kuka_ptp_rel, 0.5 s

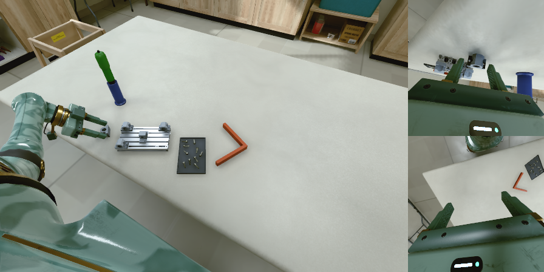R joints 134 45 -91 113 -101 128 -154, 369 -182 467, 1 0 -100, 0 100 0, 110. L joints 13 42 43 47 106 -114 -66, 357 603 28, 50 -50 -70, 70 71 0, 54. Torso joints 333. Base. Camera 133 38 602, 53 31 -79, 50 -87 0

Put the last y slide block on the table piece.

L: PTP_REL {A1 1.05, A2 0.05, A3 -0.34, A4 -2.74, A5 -1.17, A6 1.18, A7 -2.53}
L: GRIP(14.1)
